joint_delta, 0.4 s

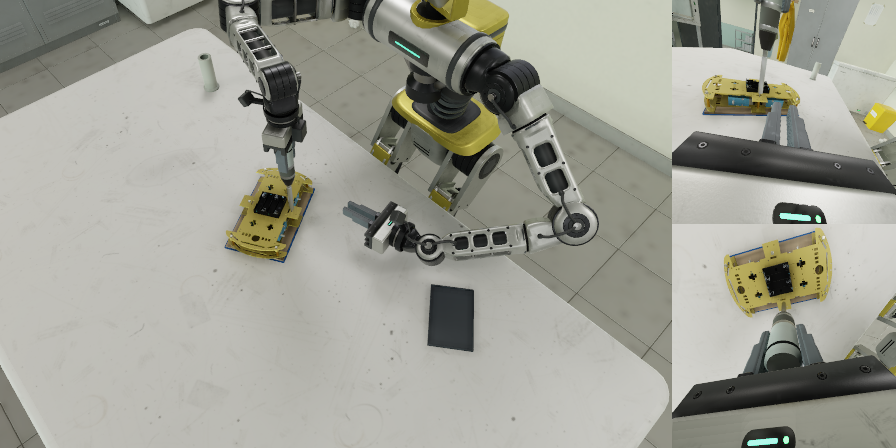R joints 98 18 -88 93 -83 95 -48, 431 -28 985, 0 -1 -100, -84 -55 0, 35. L joints 6 57 -44 110 -25 35 -116, 348 87 854, 26 -97 -3, -97 -26 0, 10. Torso joints 374. Base. Camera 858 651 1822, -38 -46 -80, -76 65 -1

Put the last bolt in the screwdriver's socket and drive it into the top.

R497501499502497497501490 L500500500500500500499500 B500500500
